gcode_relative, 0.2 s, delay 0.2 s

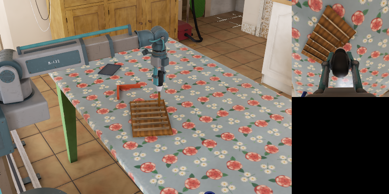R 678 -159 166, 1 0 -100, 96 27 1, 36. Base. Camera -124 -1386 914, 44 75 -50, 86 -52 -2

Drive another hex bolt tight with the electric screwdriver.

G91 G1 X0.0 Y0.0 Z0.0 A0.0 B0.0 C0.0 S20.3
